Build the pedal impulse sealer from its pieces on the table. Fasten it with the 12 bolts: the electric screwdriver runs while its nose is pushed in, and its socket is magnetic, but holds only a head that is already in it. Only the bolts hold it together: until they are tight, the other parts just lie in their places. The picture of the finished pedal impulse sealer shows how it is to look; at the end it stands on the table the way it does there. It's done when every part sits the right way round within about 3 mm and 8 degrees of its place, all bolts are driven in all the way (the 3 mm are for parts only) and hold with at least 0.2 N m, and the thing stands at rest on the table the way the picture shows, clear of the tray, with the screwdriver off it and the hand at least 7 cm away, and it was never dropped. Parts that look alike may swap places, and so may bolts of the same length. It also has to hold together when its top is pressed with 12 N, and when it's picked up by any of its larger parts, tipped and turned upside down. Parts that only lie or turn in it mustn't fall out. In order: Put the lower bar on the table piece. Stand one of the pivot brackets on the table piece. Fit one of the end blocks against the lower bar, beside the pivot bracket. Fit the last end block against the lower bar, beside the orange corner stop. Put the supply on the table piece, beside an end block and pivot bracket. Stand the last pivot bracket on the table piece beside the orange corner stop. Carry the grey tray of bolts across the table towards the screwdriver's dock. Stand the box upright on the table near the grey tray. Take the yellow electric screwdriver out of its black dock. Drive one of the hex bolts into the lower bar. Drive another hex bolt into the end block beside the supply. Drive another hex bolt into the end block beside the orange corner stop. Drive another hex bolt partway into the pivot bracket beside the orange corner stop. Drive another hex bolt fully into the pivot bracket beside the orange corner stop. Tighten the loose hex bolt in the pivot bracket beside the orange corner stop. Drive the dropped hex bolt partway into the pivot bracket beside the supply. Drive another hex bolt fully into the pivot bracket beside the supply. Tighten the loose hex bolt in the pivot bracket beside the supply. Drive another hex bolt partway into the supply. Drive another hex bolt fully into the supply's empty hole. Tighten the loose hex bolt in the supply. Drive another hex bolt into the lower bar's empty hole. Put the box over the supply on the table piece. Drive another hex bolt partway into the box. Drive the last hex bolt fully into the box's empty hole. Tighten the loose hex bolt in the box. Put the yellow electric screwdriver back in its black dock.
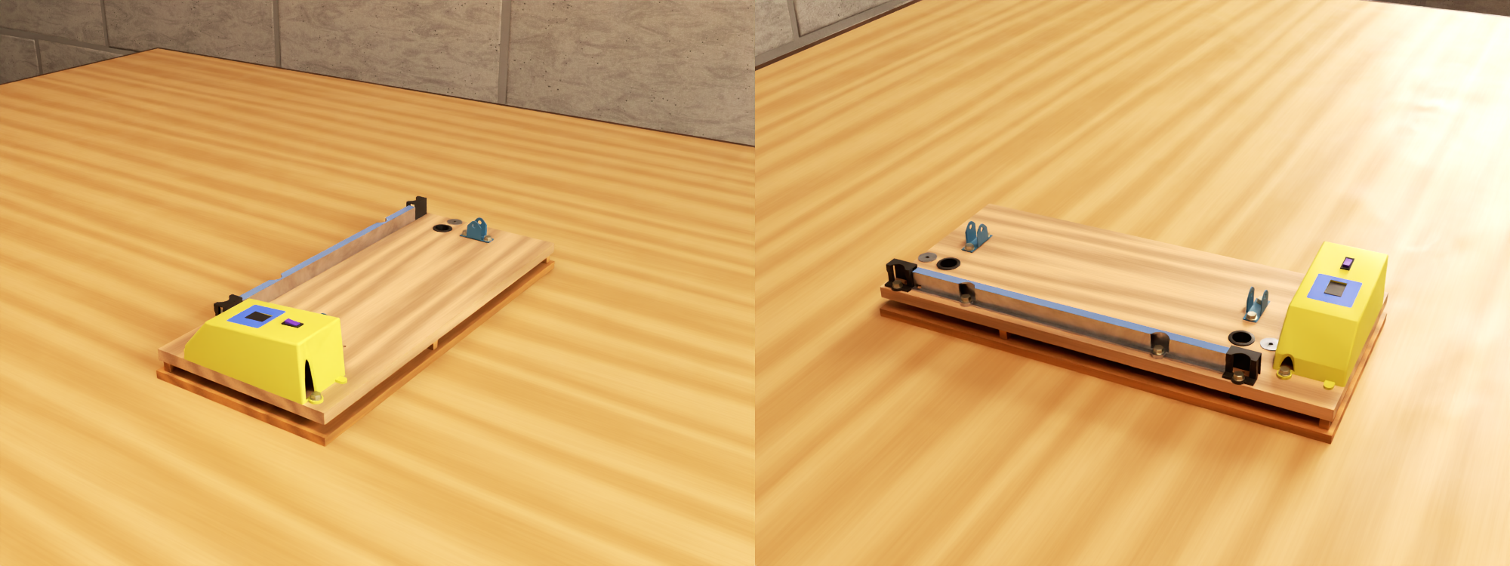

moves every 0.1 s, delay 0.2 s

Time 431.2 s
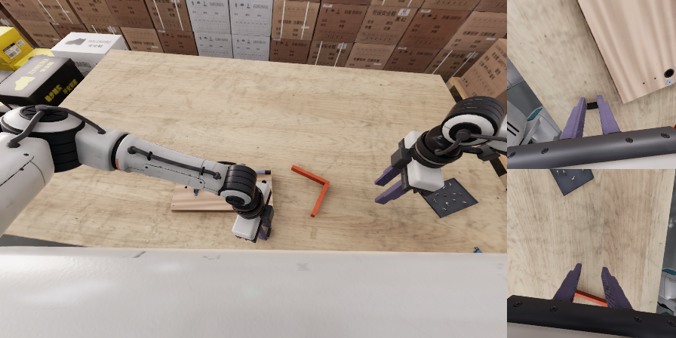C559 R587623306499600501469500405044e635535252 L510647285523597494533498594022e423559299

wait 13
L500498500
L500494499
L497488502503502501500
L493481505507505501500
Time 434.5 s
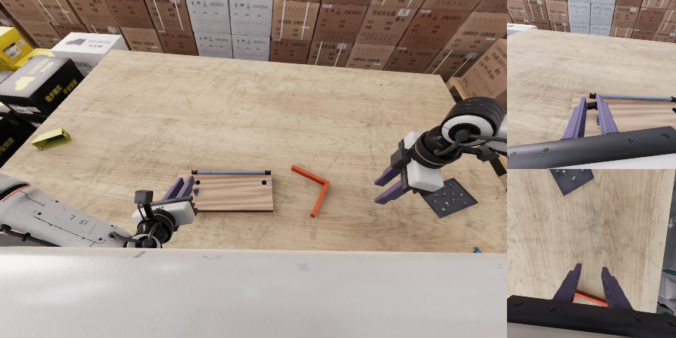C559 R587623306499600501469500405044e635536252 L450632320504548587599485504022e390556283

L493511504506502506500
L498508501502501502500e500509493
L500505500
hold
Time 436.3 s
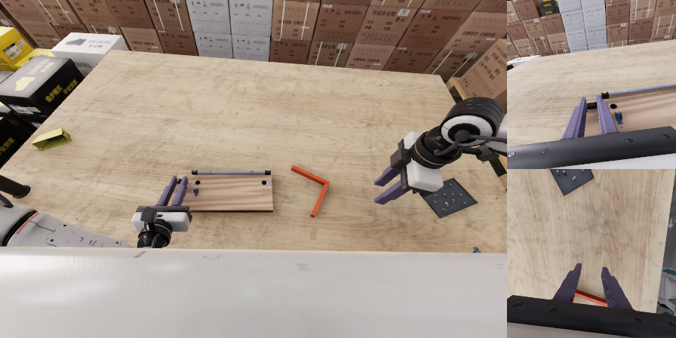C559 R587623306499600501469500405044e635536252 L444637323503535594600500497022e388566274

L500503500502500500500
L499504500502500500500e500508493
L500504500502500500500
L499504500e499506493
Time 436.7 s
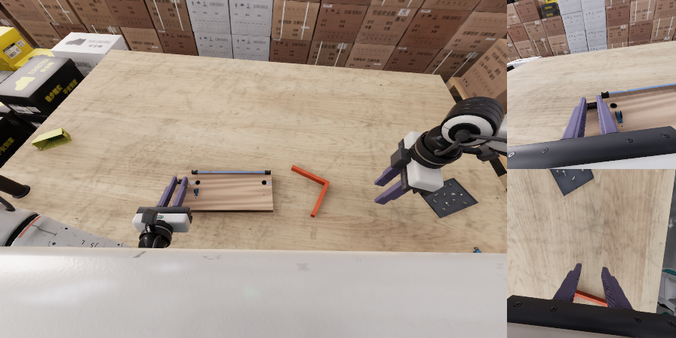C559 R587623306499600501469500405044e635535252 L444638323503532595600500497022e388568273

hold
hold
hold
hold
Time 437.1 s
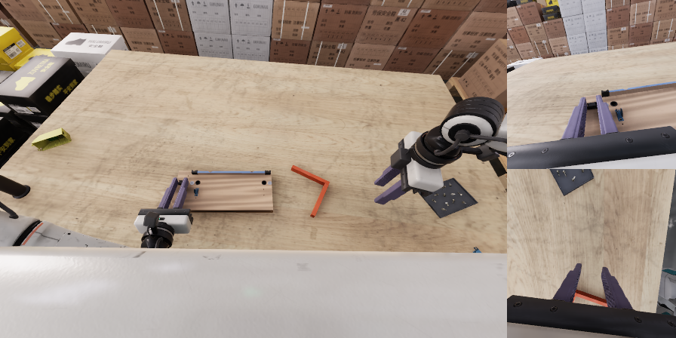C559 R587623306499600501469500405044e635536252 L444640323502531595600500497022e387570270

hold
L500501500500500500522
hold
L500500500
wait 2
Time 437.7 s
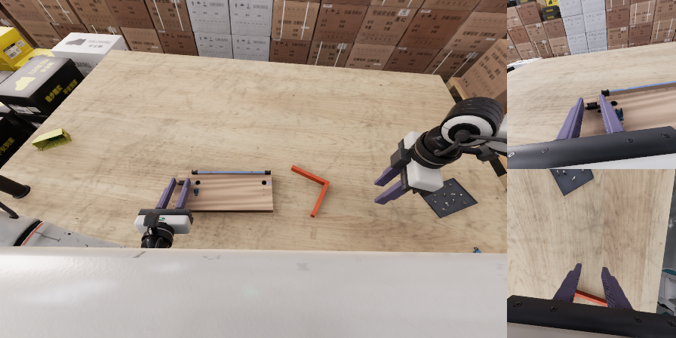C559 R587623306499600501469500405044e635536252 L444640323503531595600500497043e387570270

L500499498e498502496
L500497495
L500494489e493503488
L500492482
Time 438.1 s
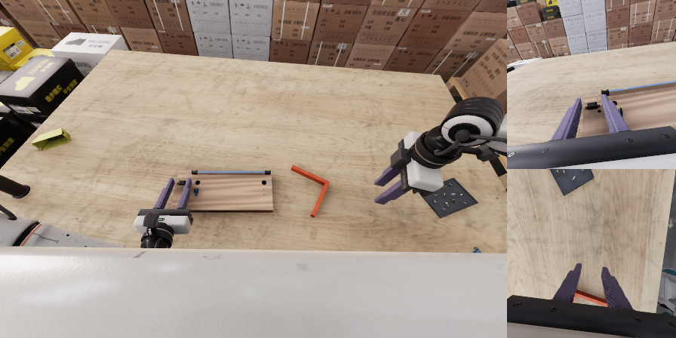C559 R587623306499600501469500405044e635535252 L444639322503531595600500497044e387570270

L500492476e492504482
L500491474
L501493478
L501495486
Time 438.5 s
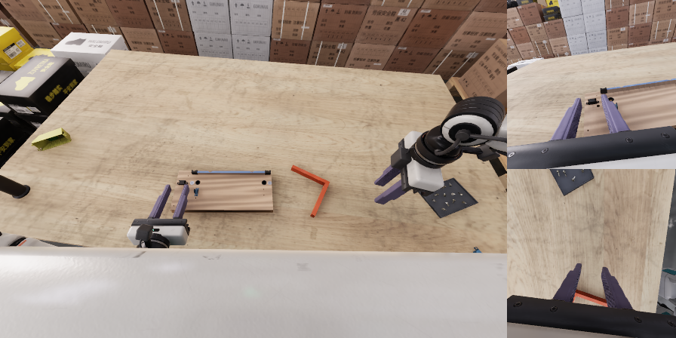C559 R587623306499600501469500405044e635536252 L444636314502531595600500497044e384572264

L500498493
hold
L500500500
hold
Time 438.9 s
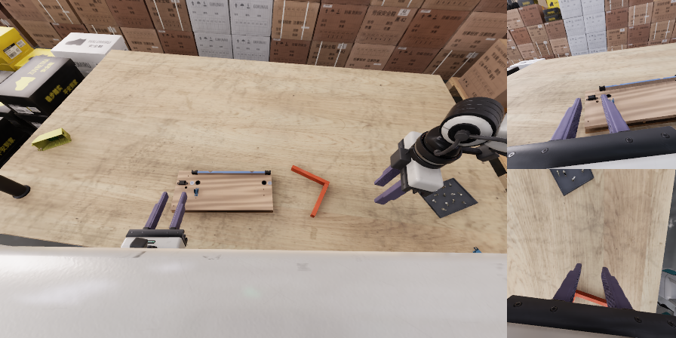C559 R587623306499600501469500405044e635536252 L444634308503531595600500497044e383573260

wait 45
R503500498500499500500 L500498500
R509501495500497499500 L499495501499500500500
R519503489500494498497 L497493503495500500500
R531505483501490497509 L495491507487500500500
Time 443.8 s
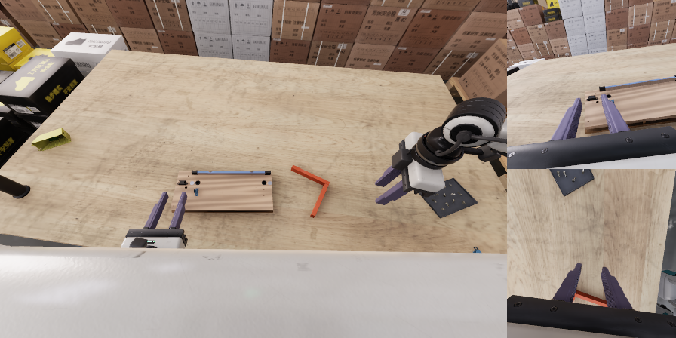C559 R588623305499600501471500404044e635535251 L444634308503531595600500497044e383573260

R537506481501488496500 L492493511480500500500e478466493
R536506481500490497500 L489496515476500500500e478463489
R534506482500492497500 L488498517475500500500
R533505483500492497497 L488498517475500500500
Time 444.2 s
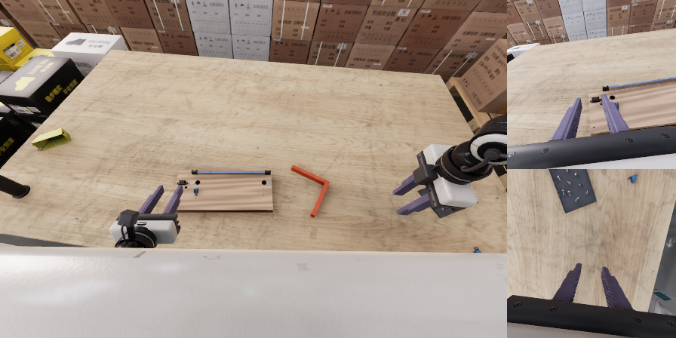C559 R602625298504600502485503401043e638535240 L441630312502552585600500498044e376562259

R530504484500493497500 L488497516476500500500
R529504485501494497500 L488496516476500500500
R529505484500494498509 L487497516476499500500
R530505483500493498500 L487496515475499500500
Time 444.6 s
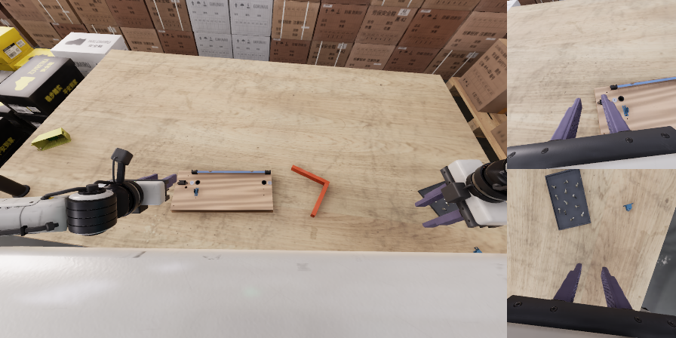C559 R616627291507600503497504400043e639534226 L436628320502579561600500497044e370547258

R531505483500493497497 L488495514474500500500
R535505481500492497500e496498475 L490494512474500500500e514495526
R541506479500491496500 L491495510473500500500
R543507477499490496500 L494496506478500499500
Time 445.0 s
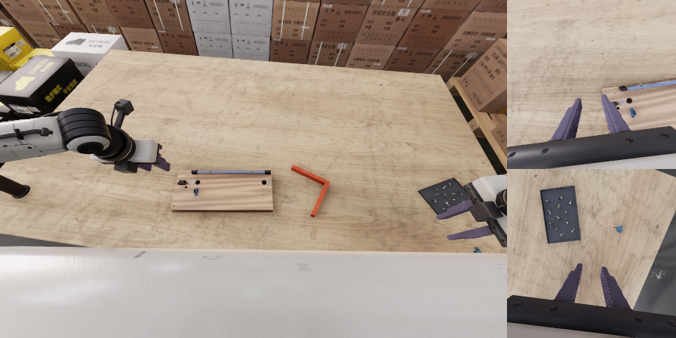C559 R629630283511599504508504400040e638532215 L430625328501596528600499498044e373539265

R544507476499488495500 L498497503488500499500
R538509479499489495500e495498484 L499499500495500500500
R529512484499491496500 Le502500503
R518511491500494498500e499500498
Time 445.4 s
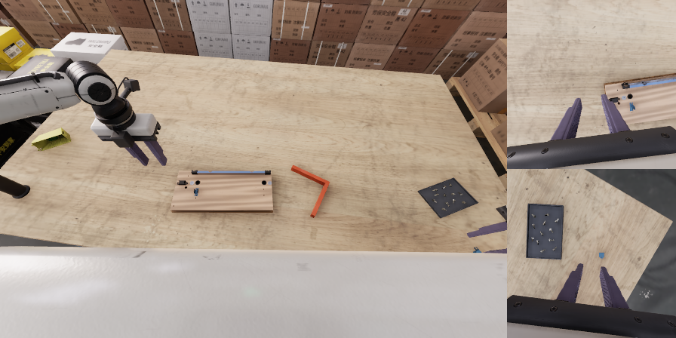C559 R648633272516599506525502403037e636530205 L428624331502600501600498499044e379539276

R508509496500497499500
R501506498
hold
hold
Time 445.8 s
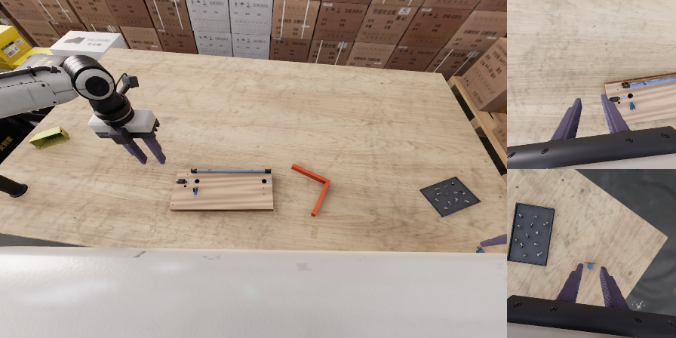C559 R655636269518598507532500405037e635528203 L428622331502600500600498499044e380538276

hold
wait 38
R500502501
R500505501500499500500
R500509501500498500500
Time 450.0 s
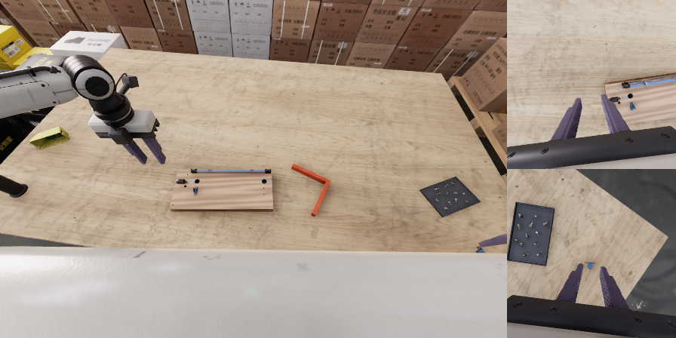C559 R655636269518598507532500405037e635528203 L428622331502600501600498499044e380538276

R500513502
R499515501500499500500
R499513500
R500509500
